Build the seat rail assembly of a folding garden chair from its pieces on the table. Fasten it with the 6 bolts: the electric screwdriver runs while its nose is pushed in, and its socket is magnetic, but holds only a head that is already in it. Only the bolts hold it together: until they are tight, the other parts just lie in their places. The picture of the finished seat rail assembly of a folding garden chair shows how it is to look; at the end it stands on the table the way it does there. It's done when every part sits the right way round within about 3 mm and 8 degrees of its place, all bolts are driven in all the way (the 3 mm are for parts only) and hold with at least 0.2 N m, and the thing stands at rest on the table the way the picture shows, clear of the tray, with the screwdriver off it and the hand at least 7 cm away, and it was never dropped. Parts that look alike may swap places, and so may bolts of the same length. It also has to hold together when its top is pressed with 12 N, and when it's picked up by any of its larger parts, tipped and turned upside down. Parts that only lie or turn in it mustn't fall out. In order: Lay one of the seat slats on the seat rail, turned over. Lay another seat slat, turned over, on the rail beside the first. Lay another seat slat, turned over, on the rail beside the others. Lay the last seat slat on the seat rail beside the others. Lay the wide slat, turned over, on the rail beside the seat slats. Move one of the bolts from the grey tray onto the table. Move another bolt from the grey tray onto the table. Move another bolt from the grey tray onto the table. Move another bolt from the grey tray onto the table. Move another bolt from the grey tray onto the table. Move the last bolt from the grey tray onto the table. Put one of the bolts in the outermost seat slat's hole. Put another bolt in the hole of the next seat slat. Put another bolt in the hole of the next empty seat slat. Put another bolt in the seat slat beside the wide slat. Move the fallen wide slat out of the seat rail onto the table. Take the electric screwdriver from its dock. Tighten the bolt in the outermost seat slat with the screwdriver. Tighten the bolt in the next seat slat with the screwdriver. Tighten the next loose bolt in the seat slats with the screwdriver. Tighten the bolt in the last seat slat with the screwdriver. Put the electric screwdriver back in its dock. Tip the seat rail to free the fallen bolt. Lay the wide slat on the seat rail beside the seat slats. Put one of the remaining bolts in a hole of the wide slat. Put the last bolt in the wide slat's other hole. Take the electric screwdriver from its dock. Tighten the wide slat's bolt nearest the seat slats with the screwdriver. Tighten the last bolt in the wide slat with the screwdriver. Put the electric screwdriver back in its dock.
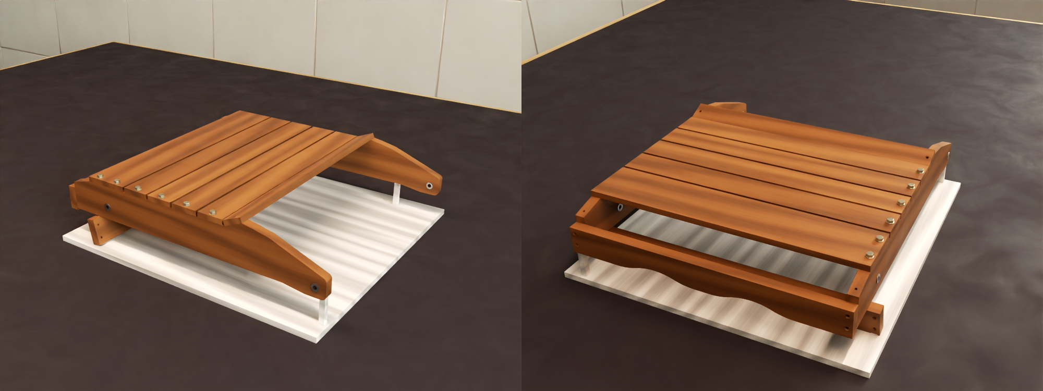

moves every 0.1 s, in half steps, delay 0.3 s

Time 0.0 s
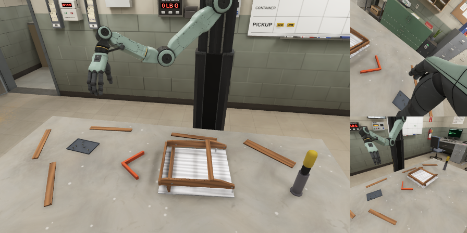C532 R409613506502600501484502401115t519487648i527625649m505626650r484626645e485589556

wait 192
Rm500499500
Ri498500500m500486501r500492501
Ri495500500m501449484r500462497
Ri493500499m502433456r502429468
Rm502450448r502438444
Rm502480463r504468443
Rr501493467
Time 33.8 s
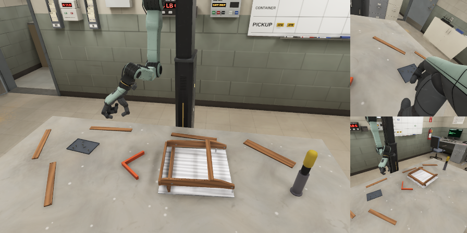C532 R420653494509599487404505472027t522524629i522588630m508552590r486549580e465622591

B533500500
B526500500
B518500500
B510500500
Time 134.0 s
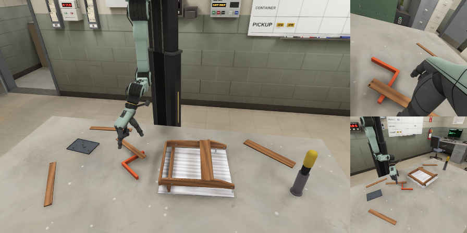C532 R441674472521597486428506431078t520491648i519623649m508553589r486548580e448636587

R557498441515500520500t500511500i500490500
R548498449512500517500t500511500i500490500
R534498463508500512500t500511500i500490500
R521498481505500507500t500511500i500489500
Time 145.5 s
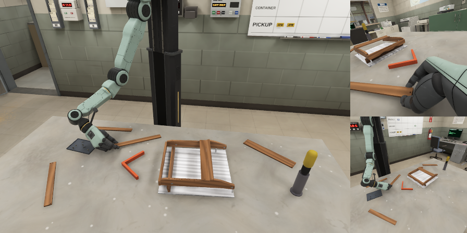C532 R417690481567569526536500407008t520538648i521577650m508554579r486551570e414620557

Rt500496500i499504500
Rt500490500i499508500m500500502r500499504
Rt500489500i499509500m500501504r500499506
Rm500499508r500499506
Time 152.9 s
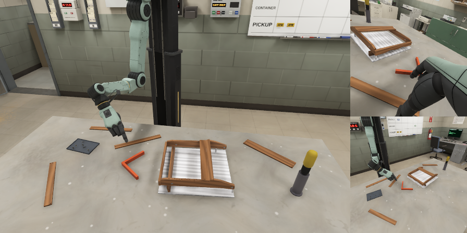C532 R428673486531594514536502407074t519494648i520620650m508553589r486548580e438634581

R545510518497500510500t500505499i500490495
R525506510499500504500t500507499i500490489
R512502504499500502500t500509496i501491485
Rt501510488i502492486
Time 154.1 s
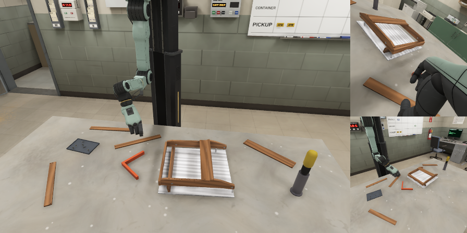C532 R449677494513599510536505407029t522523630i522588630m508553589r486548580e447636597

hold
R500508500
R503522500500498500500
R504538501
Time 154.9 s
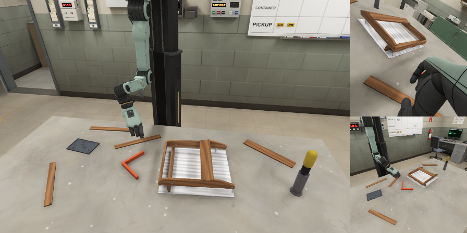C532 R449681494513599511536505407026t522525628i522588630m508553590r486548579e447636598

R500520500
R498510499
R500504500
hold
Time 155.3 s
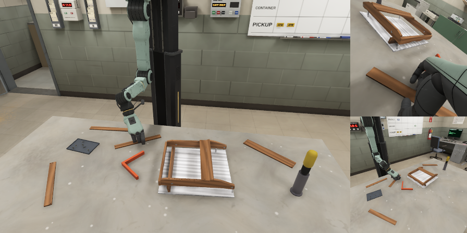C532 R450692494513599511538505408026t522525628i522588630m508553590r486548579e447636599

hold
hold
hold
hold
Ri500500501
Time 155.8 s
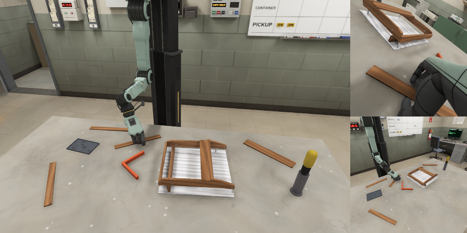C532 R450694494513599510538505408026t522525628i522588630m508553590r486548579e447636599

R500502500
Rt500504500i500497500
Rt500505500i500495500
hold
Rt500503500i500495500
Ri500495500
hold
Rt500502500i500496500
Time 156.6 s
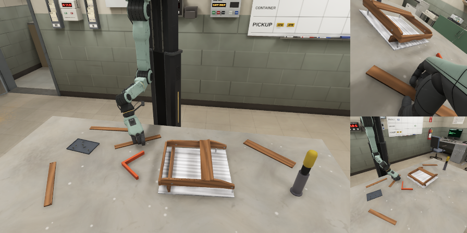C532 R450694494513599510538505408020t522530628i523583630m508553590r486548579e447636599

Rt500503500i500496500
Rt500503500i500496500
Rt500503500i500496500
Rt500500499i500499500m500500499
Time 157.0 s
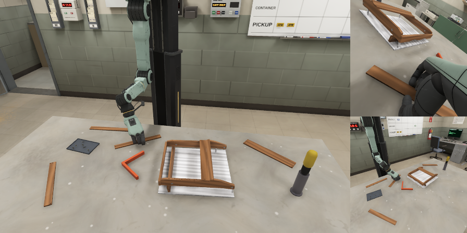C532 R450694494513599510538505408015t522532629i523579630m508553590r486548579e447636599

Rt501502499i501497499m500500497r500500498
Rm500499496r500500496
Rt500503499i500496499m500500496
R500502500t500503499i500496499m500500496r500500497
Rm500500496r500501497
Rt500504499i501495498m500500496r500501497
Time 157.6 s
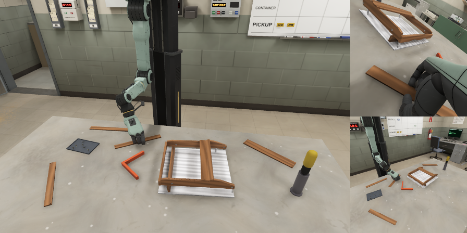C532 R450694494513599510538505408012t522534628i524577630m508552587r486548577e447636599

R500498500i501494498m500500496r500501497
R500486500t500505498m500500497r500501497
R500474500t500506498i501493498m500501497r500501497
R498470499i501493497m500501497r500501497
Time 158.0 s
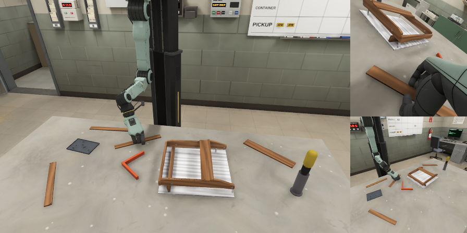C532 R450694494513599510538505408012t522534629i523577631m508552582r486549573e447636599

R500476500
Rt501506497m500501498r500501498
R500498500
hold
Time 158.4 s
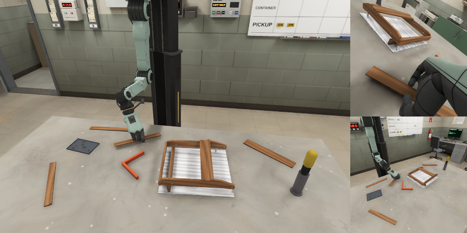C532 R450690494513599510538505408012t522534629i523576631m508553578r486551569e447636599

hold
hold
hold
hold
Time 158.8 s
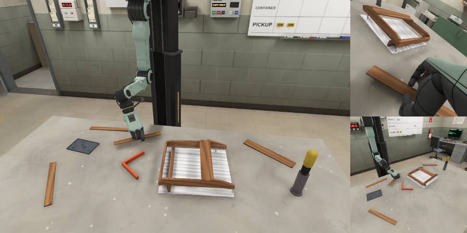C532 R450688494513599510538505408012t523534629i523576631m508554576r486552567e447636599

hold
hold
hold
hold
hold
hold
Rt500506497
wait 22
R502498497500498500500
R512488492500494500500
R524476483500490500500
R542460470500482500500t499506498
R557446461500476497500
R562440458500474497500
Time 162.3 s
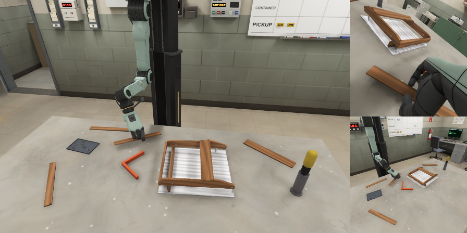C532 R451687493513599511540505408012t523534629i523576631m508554576r486552567e447636598

R563440456500472497500
R565438454498470496500t501506497
R563438453498472496500
R563438453500472497500
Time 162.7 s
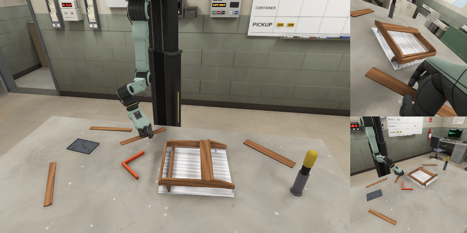C532 R462676485512599512554504416012t521534629i523576631m508554576r486552567e446635586

R563436453500472497500
R563436453498472496500
R562438455498472496500
R563436456498472496500
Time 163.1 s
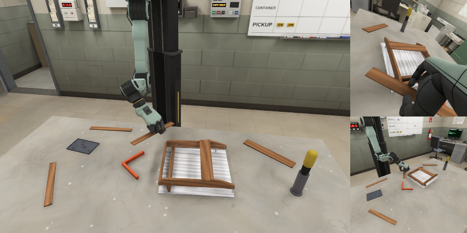C532 R475665476510599514570503428012t522534629i523576631m508554576r486552567e447631568

R565436454500472497500
R565438454500472497500
R563438453498474496500
R565438454498474496500
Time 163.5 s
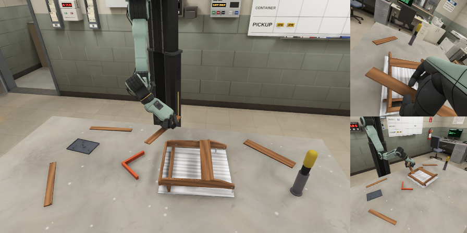C532 R489651466509598515584501446012t522534629i523576631m508554576r486552567e452623550

R563438456498472496500
R563438456498472496500
R562438458498474499500
R556444463498476499500
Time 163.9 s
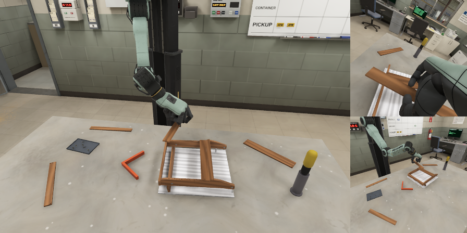C532 R503637455507598517594499465012t522534629i523576631m508554576r486552567e459609531

R546456468497480498500
R532470477497488498500
R518480487498494499500
R507490495498496499500
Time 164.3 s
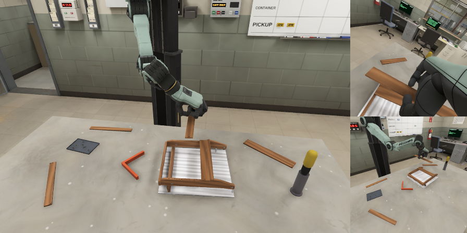C532 R519622445505598518599497488012t522534629i523576631m508554576r486552567e467588516

hold
R498500499
hold
hold
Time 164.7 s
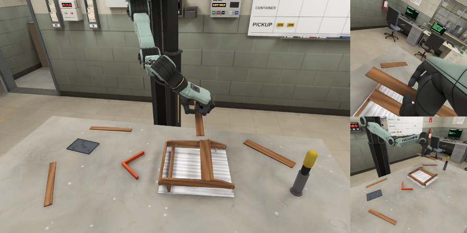C532 R524617441505598518600496496012t522534629i523576631m508554576r486552567e470578511

hold
R499504502
R499512502e499516502
R500522500e500526500
R500532500e500536500
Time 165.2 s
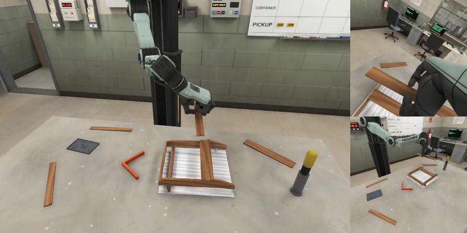C532 R523617441505598517600496496012t522534629i523576631m508554576r486552567e470578511

R500540500e500542500
R500550500e500552500
R500558500e500558500
R500562500e500566500
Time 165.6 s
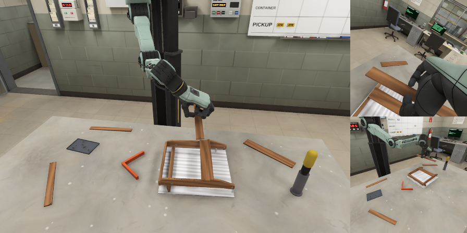C532 R523621441505598517600496496012t522534629i523576631m508554576r486552567e470584511

R500566500e501574498
R500568500e501582496
R500570500e501588493
R500568497e503592490
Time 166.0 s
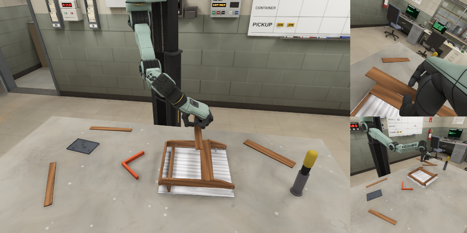C532 R523635441505598517600496495012t522534629i523576631m508554576r486552567e470595512

R500564497e503594487
R500558497e504594485
R501552496e504594483
R501544496e505588481
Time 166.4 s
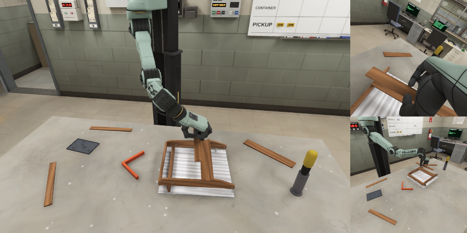C532 R523651441505599516600495495012t522534629i523576631m508554576r486552567e469608513

R502536497e505580481
R502526497e505570481
R500514497e505556481
Re504540483
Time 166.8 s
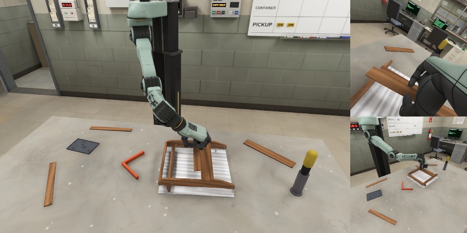C532 R523662441506599516600495494012t522534629i523576631m508554576r486552567e469619514

Re503526487
hold
hold
hold
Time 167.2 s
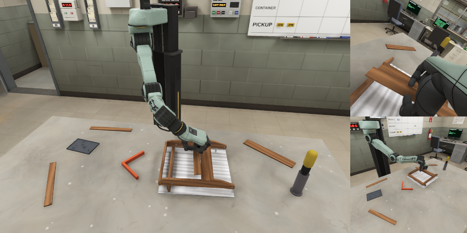C532 R523667441505599516600496495012t522534629i523576631m508554576r486552567e470626512

hold
Rt501506497
hold
hold
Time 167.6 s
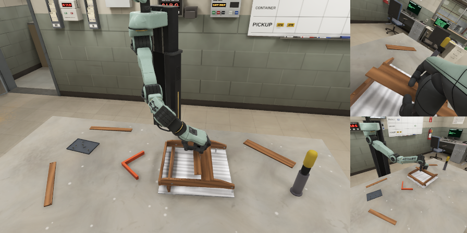C532 R523667441505598517600496495012t522534629i523576631m508554576r486552567e470627512

hold
hold
hold
hold
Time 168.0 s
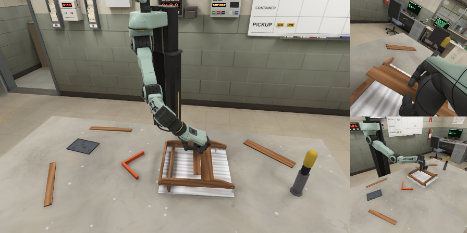C532 R523667441505598517600496495012t522534629i523576631m508554576r486552567e470627512

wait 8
R500506500501502498500
R502518501
R502528501502502497500
R503530500501504496500
R502524501
R502516501
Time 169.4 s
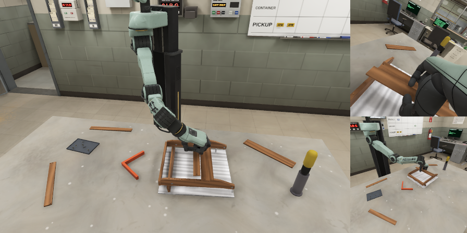C532 R523668441506598518600495495012t522534629i523576631m508554576r486552567e470628512

R500508500
hold
hold
hold
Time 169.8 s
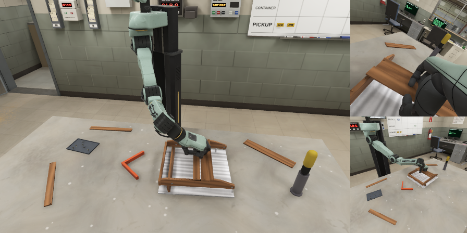C532 R524674441508598518600493493012t522534629i523576631m508554576r486552567e469630513

hold
hold
hold
hold
hold
hold
Rt500506497
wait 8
Rt500504498i501495498
Rt500501499i500499499
Rt500499500i500501500
hold
Rt500498500i500501500
Rt500498500i500503500m500500501r500499501
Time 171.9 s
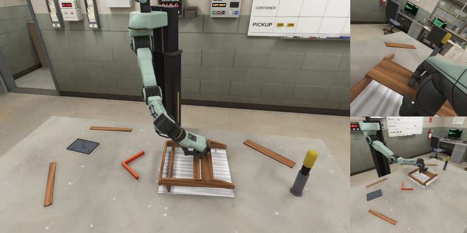C532 R524675441508598518600493493012t522534629i523576631m508554576r486552567e469630513

Rt500498500i499504500m500499506r500498506
Rt500499500m500498509
R500500500500500497500m500498509r500499507
R498498499494502495500m500500507r500499506
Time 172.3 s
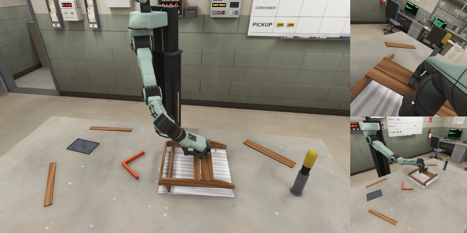C532 R524675441508598518600493493015t522532629i523578631m508554576r486551568e469630513

R497498498489502491500r500499505
R496498499483502486500m500500503r500499503
R494496498478502485500r500500502
R494498501482500488500
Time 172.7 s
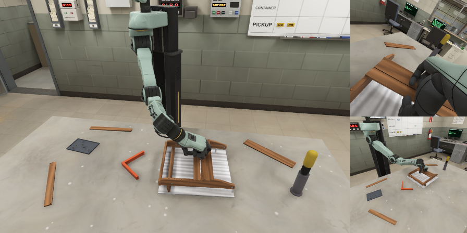C532 R524674441510598516599491492017t522531629i523581631m508552587r486549576e468632514

R497498500489500491500
R503500500
R506502499
R506500499
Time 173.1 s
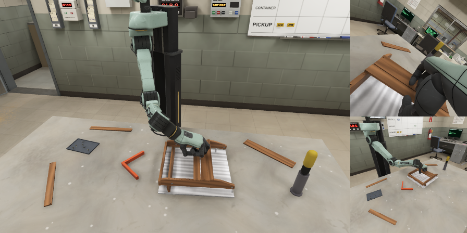C532 R523674440519598502598481493017t522531629i523581631m508552589r486548580e465642520

R506500499
hold
R502502501
hold
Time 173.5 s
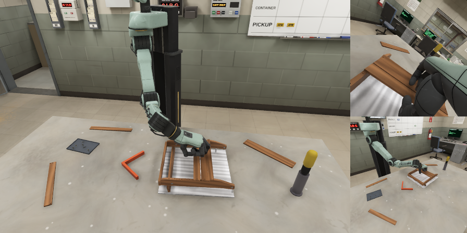C532 R524674440521598501598479494017t522531629i523581631m508552589r486549580e465643520

R500502500t500501499
R497500500
R494500501t500502499
Rt500501500
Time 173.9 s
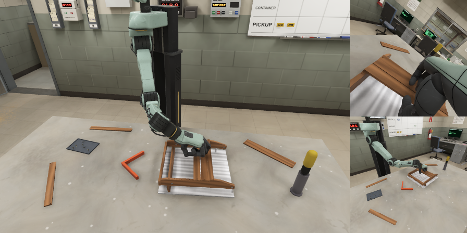C532 R525674440521598501598479494017t522531629i523581631m508552589r486549580e465643520

R497498500
hold
hold
R500500500
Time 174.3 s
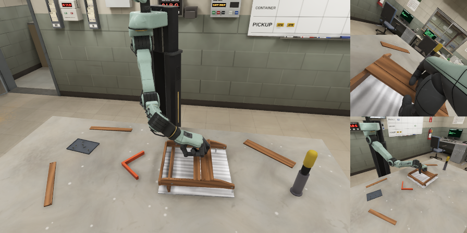C532 R524674440521598501598479494016t522532628i523581631m508552589r486549580e465643520

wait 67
R500488500
R498470499t500499500
R477458497501510498500t500495500i500504499
R448456494504524498500t500493500i499507499
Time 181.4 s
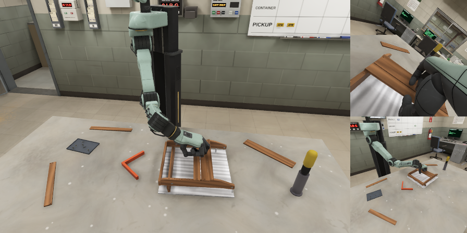C532 R524674440521598501598479494016t522532629i523581631m508552589r486549580e465643520

R422468489507536498500t500494500i499506500
R404480485507542498500
R399492486507546498500
R399496486507546498500
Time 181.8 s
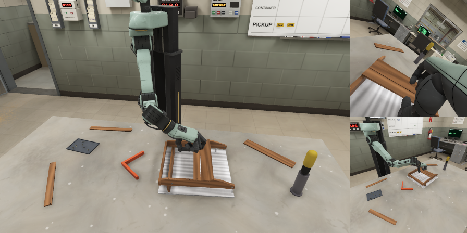C532 R516665439522598499596478481024t522527628i522586630m508552590r486549580e462645521

R398498487507546498500
R398498487507546498500
R397500484508546499500
R397502484508546499500
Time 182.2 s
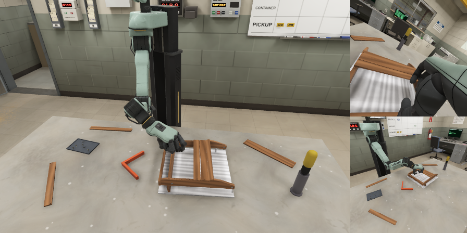C532 R494663435523597497583478448026t522525628i522588630m508552590r486549580e452653526

R397502484506548499500
R398500487506548499500
R398498487507546501500
R399500486507546501500
